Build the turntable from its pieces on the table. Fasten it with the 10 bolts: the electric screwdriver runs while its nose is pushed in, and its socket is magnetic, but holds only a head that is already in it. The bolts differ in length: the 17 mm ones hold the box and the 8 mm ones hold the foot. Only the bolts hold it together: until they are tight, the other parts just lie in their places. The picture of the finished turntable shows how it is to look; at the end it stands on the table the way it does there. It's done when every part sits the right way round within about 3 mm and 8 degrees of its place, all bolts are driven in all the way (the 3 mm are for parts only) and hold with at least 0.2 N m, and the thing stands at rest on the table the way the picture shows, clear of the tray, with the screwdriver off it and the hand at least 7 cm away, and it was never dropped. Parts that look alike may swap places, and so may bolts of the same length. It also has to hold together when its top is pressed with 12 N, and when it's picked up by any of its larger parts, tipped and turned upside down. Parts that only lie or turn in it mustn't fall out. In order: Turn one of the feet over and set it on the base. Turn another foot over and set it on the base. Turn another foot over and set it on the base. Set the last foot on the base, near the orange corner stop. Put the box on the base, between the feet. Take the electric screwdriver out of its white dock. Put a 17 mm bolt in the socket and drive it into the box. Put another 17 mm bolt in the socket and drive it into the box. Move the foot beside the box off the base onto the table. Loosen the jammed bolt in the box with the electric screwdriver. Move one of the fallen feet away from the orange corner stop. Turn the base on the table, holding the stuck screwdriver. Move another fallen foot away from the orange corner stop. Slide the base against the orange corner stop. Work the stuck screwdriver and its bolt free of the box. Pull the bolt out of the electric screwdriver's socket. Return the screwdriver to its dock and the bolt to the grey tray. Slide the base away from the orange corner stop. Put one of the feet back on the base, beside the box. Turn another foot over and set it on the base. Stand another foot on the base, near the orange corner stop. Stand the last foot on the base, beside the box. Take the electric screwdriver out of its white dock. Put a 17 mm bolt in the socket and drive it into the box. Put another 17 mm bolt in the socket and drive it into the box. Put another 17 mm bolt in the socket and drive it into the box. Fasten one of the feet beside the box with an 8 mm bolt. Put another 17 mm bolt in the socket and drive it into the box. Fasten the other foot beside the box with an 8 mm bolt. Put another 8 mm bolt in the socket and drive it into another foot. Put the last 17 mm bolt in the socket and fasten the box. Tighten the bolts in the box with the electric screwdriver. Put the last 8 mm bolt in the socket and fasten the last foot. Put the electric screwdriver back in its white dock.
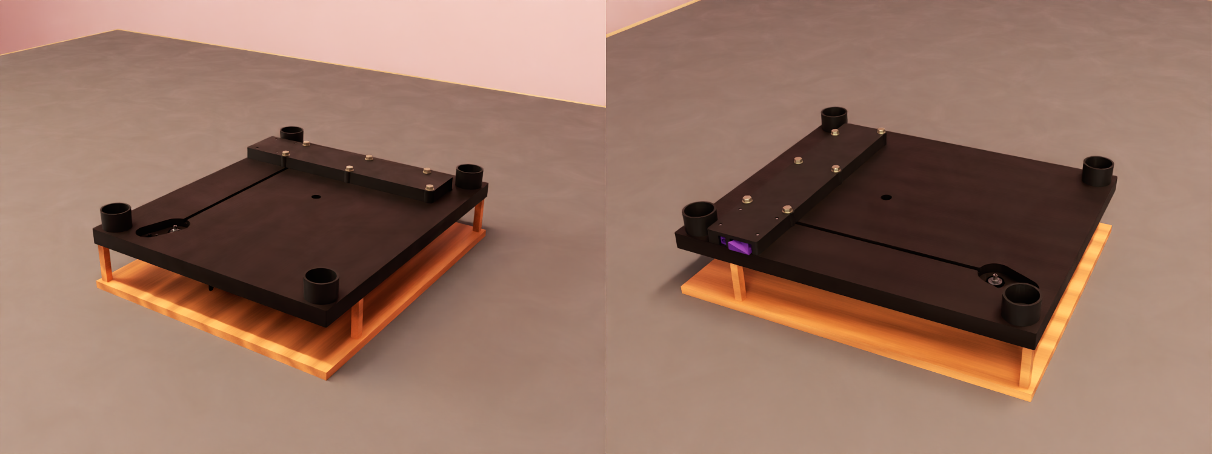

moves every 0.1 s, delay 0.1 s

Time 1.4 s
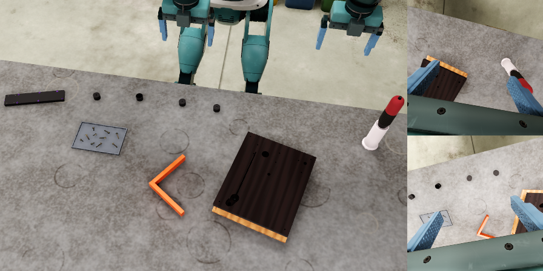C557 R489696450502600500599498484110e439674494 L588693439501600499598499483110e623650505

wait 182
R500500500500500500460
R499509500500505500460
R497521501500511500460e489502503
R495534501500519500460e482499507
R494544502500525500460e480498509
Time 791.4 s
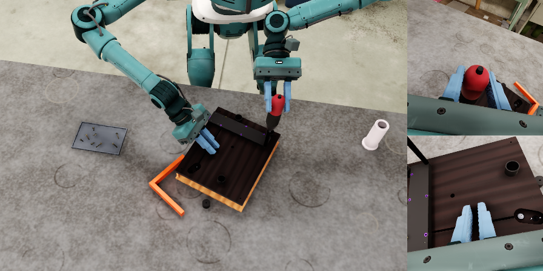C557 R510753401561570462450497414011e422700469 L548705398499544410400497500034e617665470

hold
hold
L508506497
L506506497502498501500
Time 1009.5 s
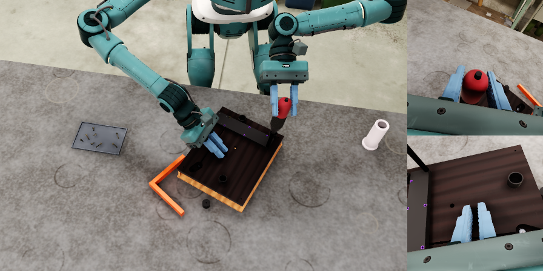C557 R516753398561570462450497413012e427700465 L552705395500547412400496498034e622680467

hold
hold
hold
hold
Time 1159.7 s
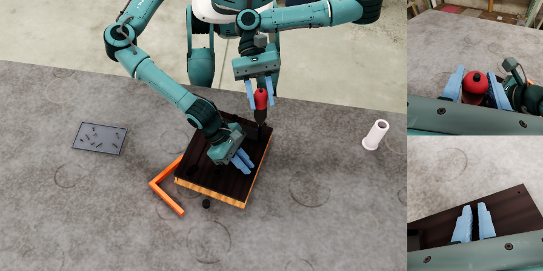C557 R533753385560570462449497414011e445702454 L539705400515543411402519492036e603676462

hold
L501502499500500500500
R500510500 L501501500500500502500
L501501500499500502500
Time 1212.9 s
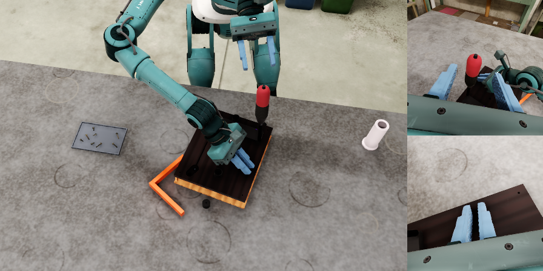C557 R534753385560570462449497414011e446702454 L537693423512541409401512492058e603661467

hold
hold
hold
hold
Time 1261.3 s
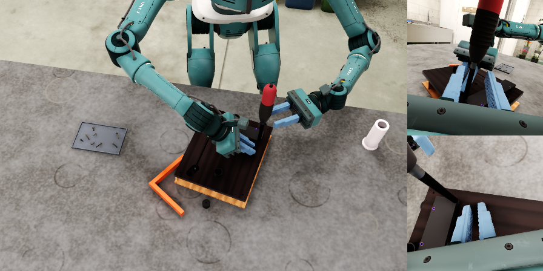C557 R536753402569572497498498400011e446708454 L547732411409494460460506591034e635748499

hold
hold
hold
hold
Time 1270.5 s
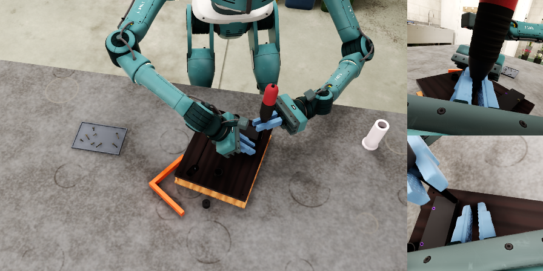C557 R536753402569572497498498400011e446708454 L536731405409494459459507591010e628747491

hold
hold
R500511501
R500513501 L500500499
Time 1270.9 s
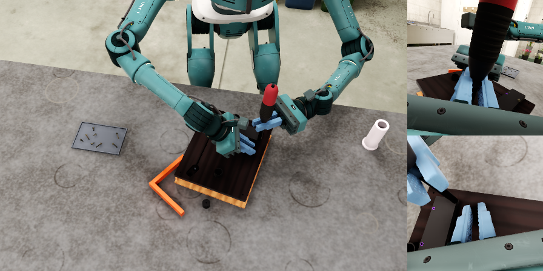C557 R536753402569572497498498400011e446708454 L536731405409494459458507591010e627747491

R499514501
R499515501
R499516501
R499517501
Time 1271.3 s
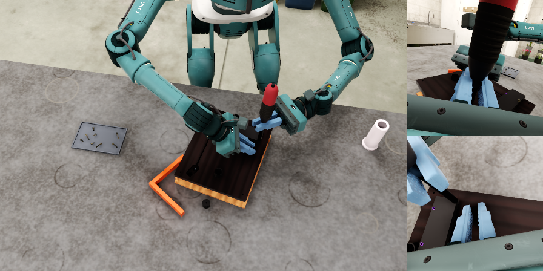C557 R536753402570571497498497400011e446708454 L536731405409494459458508591010e627747491

hold
L500500499500499500500
L500500499
hold
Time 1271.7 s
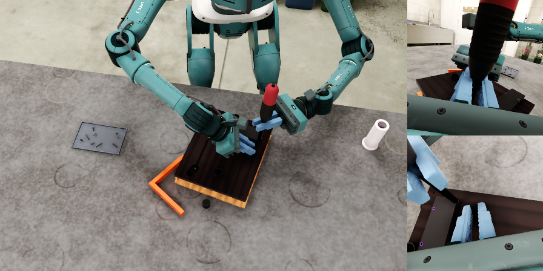C557 R536753402570571497498497400011e446709454 L536731405409494458458507590010e628747491

hold
hold
hold
hold
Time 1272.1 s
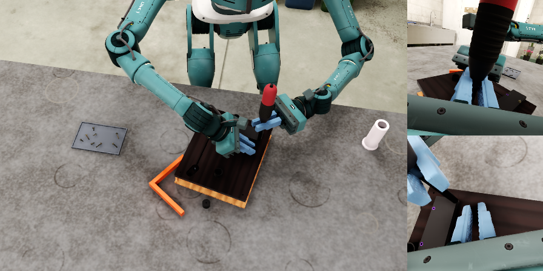C557 R536753402570571497499497400011e446709454 L536731405409494458458507590010e628747491

hold
R499518501 L500500499
R499519501 L500499499
R499520501 L499498497
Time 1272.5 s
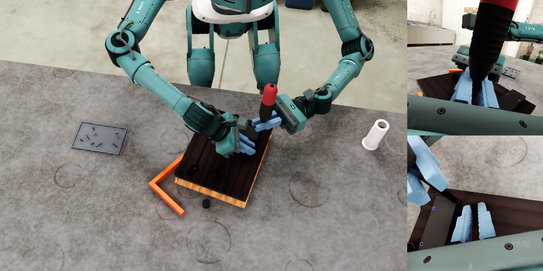C557 R536753402570571497499497400011e446709454 L536731405409494458458507590010e628747491

R499521501
R498522501 L500497498
R498523501
hold
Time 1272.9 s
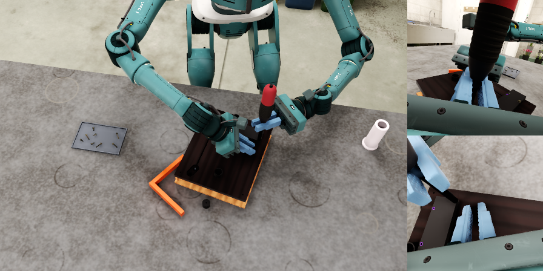C557 R536753402571571497499497400011e446709455 L535731405409494458458507590010e627747491

hold
hold
hold
hold
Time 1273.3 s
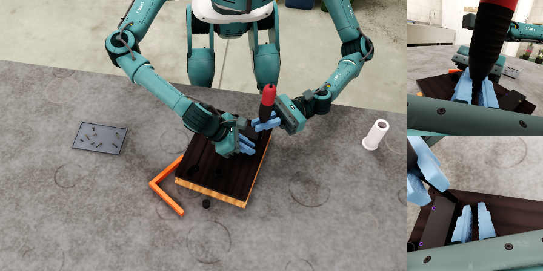C557 R536753402571570497499497400011e446709455 L535731405409494458458507590010e627747491

hold
hold
hold
hold
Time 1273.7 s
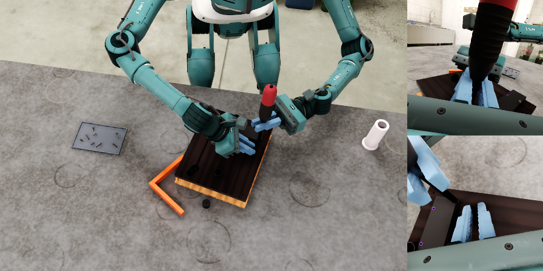C557 R536753402571570497498497400011e446709455 L535731405409494458458507590010e627747491

R498524502 L500498498
R498525502 L500498498500499500500
R498526502 L500498498
R498527502 L499498498
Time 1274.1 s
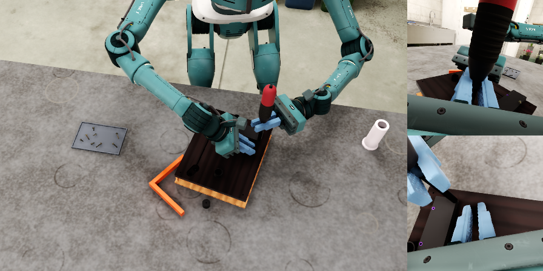C557 R536753401571570497498497400011e446709455 L535731405410494457457508590010e627747491

hold
R498528502
hold
hold
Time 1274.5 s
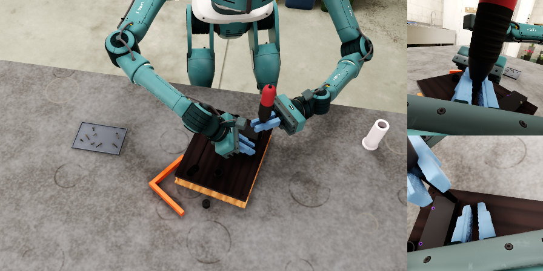C557 R536753401571570497498497400011e446709455 L535731405410494457457508590010e627747491

hold
hold
hold
hold
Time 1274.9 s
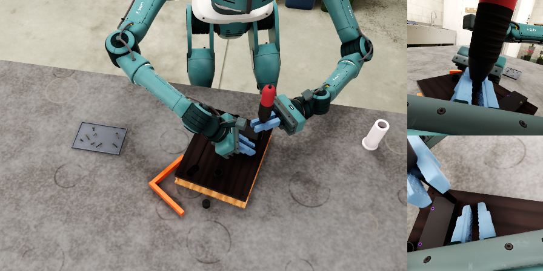C557 R536753401572570496498497400011e446709455 L535731404410494457457508590010e627747491

hold
hold
hold
hold
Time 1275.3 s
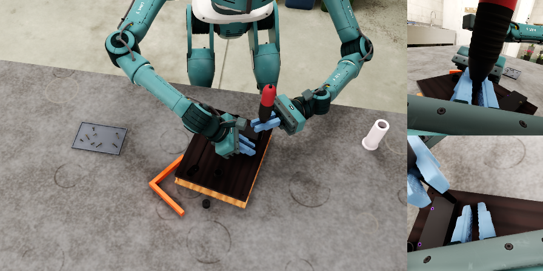C557 R536753401572570496498497400011e446709455 L535731404410494457457508590010e627747491

L500497498
hold
L500496498
hold
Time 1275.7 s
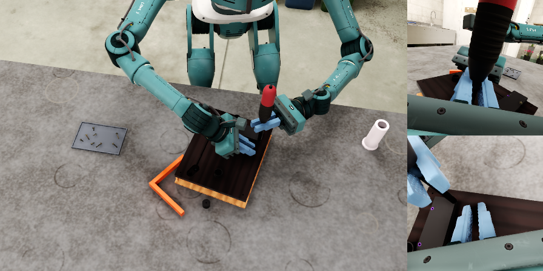C557 R536753401572570496498497400011e446709455 L535731404410494457457507590010e627747490

hold
hold
hold
hold
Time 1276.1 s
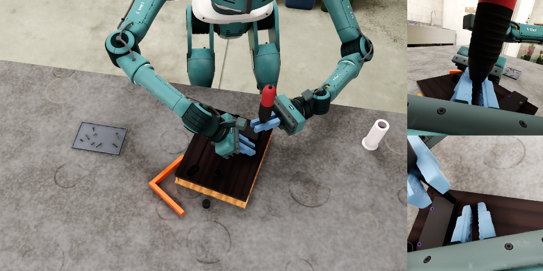C557 R536753401572570496498497400011e446709455 L535731404410494457457508590010e627747490

hold
hold
L500496498
hold
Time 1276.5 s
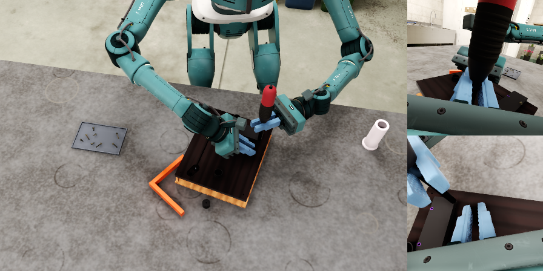C557 R536753401572570496498497400011e446709455 L535731404410494457457507590010e627747490

hold
L500496498500500500500
hold
R497529504 L500495498
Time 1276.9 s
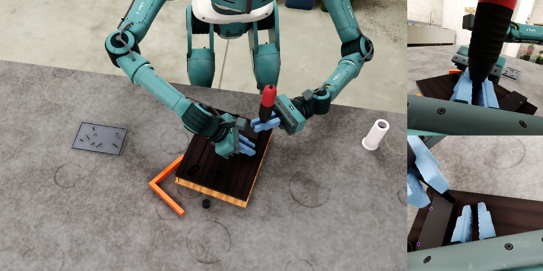C557 R536753401572570496498497400011e446709455 L535731405410494457457507590010e627747491

L500494498
L499494497
R497530504
hold
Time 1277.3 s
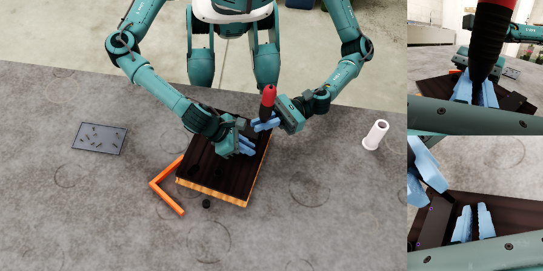C557 R536753401572570496498497400011e446709455 L535731405410494458457507590010e627747491

hold
L500493497
hold
hold
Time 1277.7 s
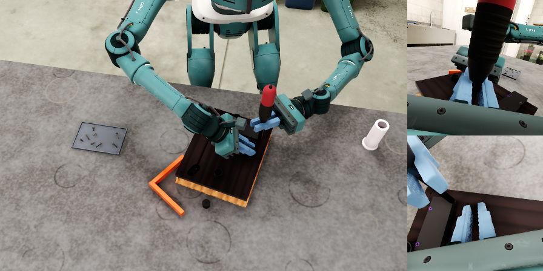C557 R536753401572569496498497400011e446709455 L535731405410494457457507590010e627747491

hold
hold
hold
hold
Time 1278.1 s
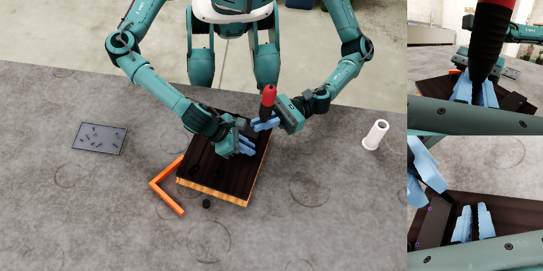C557 R536753401572569496498497400011e446709455 L535731405410494457457507590010e627747491

hold
hold
L500493497
R497530505 L501493498
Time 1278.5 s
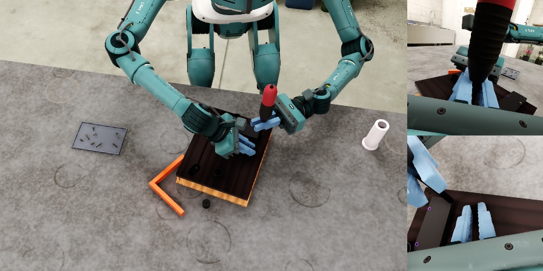C557 R536753401572569496498497400011e446710455 L535731405410494458457507590010e627747491

L501493498500500501500
L502493499
R498530505
hold
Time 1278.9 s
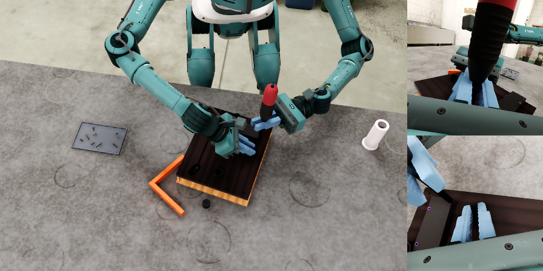C557 R536753401572569496498497400011e445709455 L535731406410493458457506590010e627747491

hold
hold
hold
R497530505
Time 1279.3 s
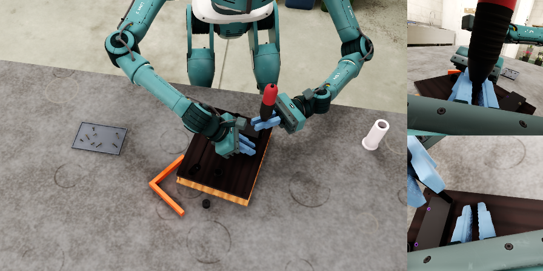C557 R536753401572569496498497400011e446709455 L535731406410493458457506590010e627747491

hold
hold
hold
hold
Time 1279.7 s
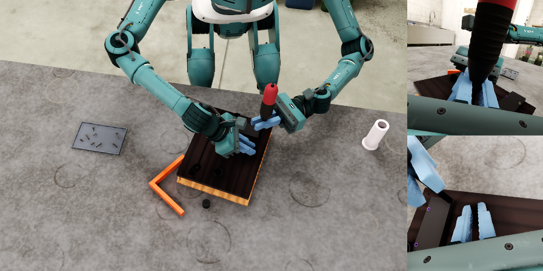C557 R536753401572569496498497400011e445709455 L535731406410493458457506590010e627747492

hold
hold
hold
hold
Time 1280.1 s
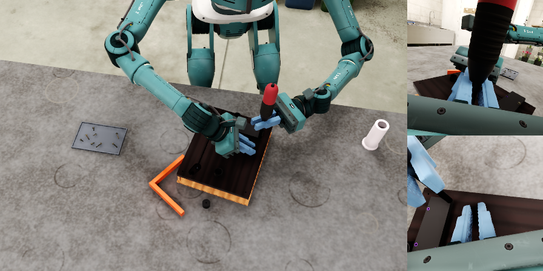C557 R536753401572569496498497400011e445709455 L535731406410493458458506590010e628747492

hold
hold
hold
hold
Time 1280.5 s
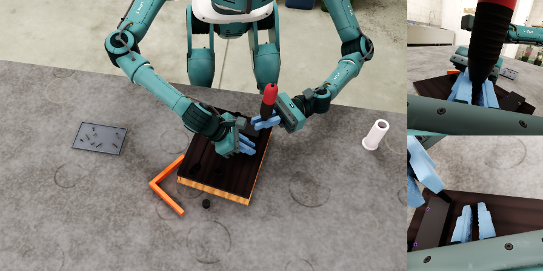C557 R536753402572569496498497400011e445709455 L535731406409493458458506590010e628747492

hold
hold
hold
hold
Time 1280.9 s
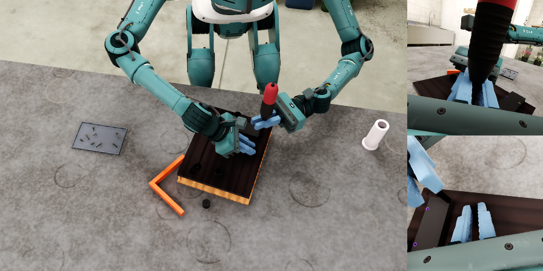C557 R536753402572569496498497400011e445709455 L535731406410493458457506590010e628747492

hold
hold
hold
hold
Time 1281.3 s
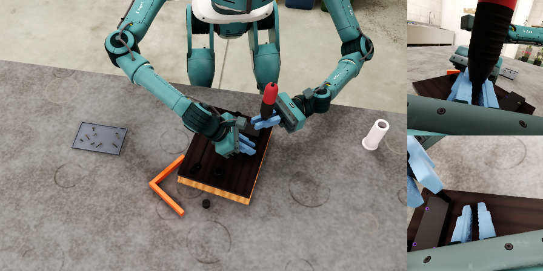C557 R536753402572569496498497400011e445709455 L535731406410493458458506590010e628747492

hold
hold
hold
hold
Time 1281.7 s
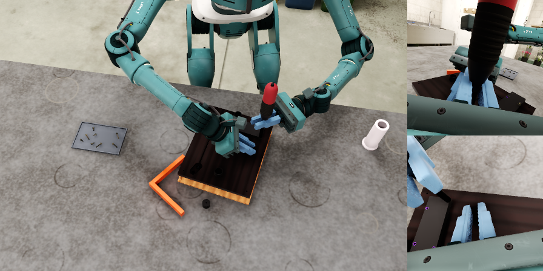C557 R536753402572569496498497400011e445710455 L535731407409493458458506590010e628747492

hold
hold
hold
hold
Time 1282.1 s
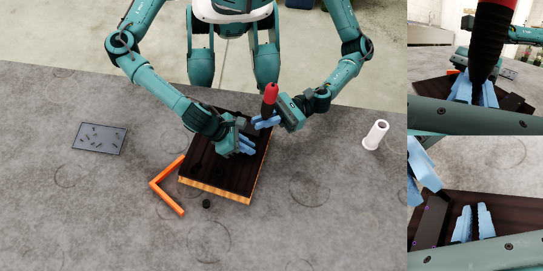C557 R536753402572569496498497400011e445710455 L535731407410493458458506590010e628748492

hold
hold
hold
hold
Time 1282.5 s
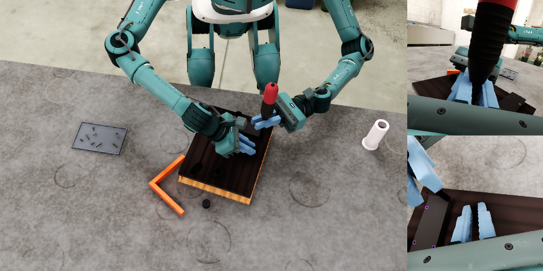C557 R536753402572569496498497400011e445710455 L535731406410493458457506590010e628748492

hold
hold
hold
hold
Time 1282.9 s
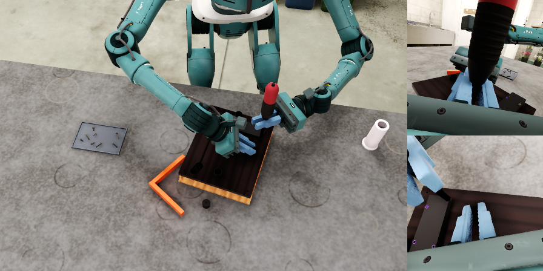C557 R536753402572570496498497400011e446709455 L535731406410493458457506590010e628748492

hold
hold
hold
hold
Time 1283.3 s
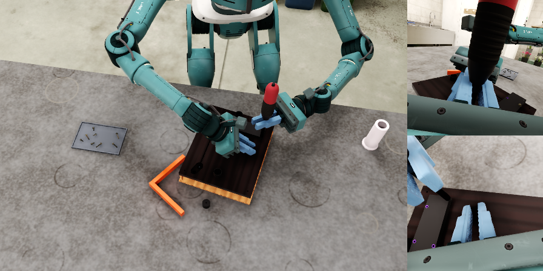C557 R536753402572570496498497400011e446709455 L535731406410493458457506590010e628748492

hold
hold
hold
hold
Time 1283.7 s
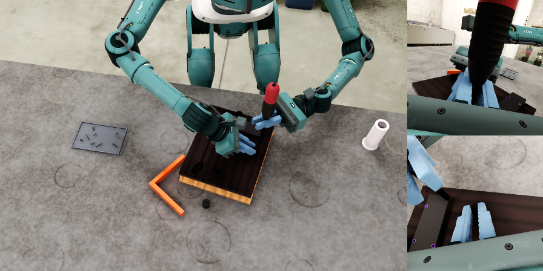C557 R536753402572569496498497400011e445710455 L536731406410493458458506590011e628747492

hold
hold
hold
hold
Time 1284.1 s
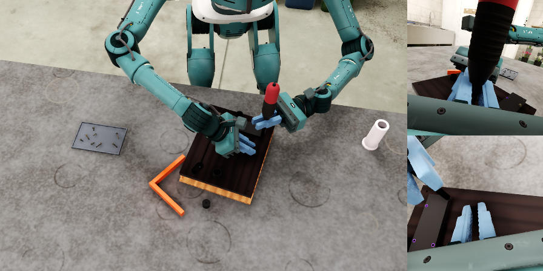C557 R536753402572569496498497400011e445710455 L536731406410493458457506590011e628748492

hold
hold
hold
hold
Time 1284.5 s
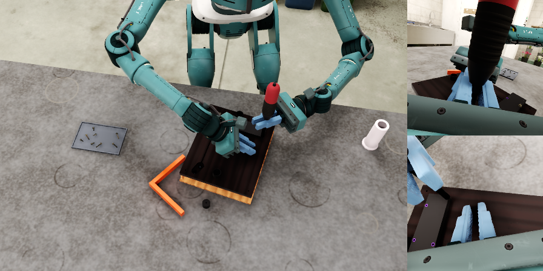C557 R536753402572569496498497400011e445710455 L536731406410493458457506590011e628748492

hold
hold
hold
hold
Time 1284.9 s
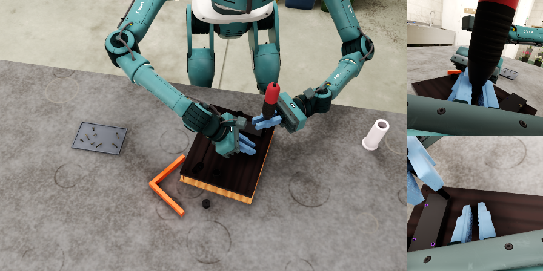C557 R536753402572569496498497400011e445709455 L536731406410493458457506590011e628747492

hold
hold
hold
hold
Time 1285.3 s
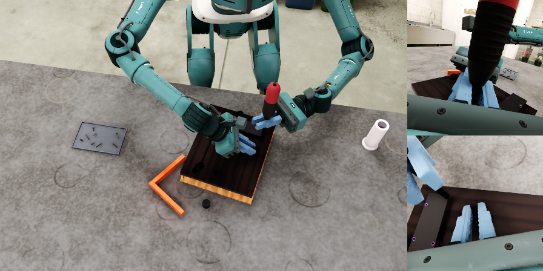C557 R536753402572569496498497400011e446709455 L536730406410492458457506590011e628748492

hold
R497530504 L498493496
R498531505
L499492497
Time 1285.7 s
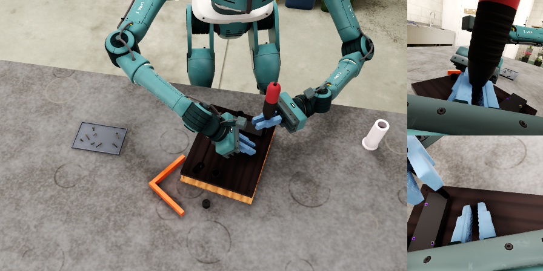C557 R536753402572569496498497400011e445709455 L536730406410492458457506590010e628748492

hold
hold
hold
hold
